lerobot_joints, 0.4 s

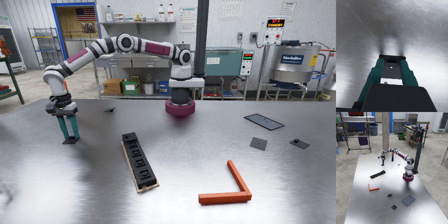R joints 53 70 47 -20 74 100, 330 -443 777, -1 1 -100, -11 99 1, 30. Camera 896 -5 1137, -91 -7 -40, -7 100 -1
{"j1.pos": 53.5, "j2.pos": 70.1, "j3.pos": 47.4, "j4.pos": -20.2, "j5.pos": 73.6, "j6.pos": 99.6, "grip.pos": 37}

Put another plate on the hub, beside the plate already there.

{"j1.pos": 53.5, "j2.pos": 70.3, "j3.pos": 47.3, "j4.pos": -20.2, "j5.pos": 73.5, "j6.pos": 99.6, "grip.pos": 32}
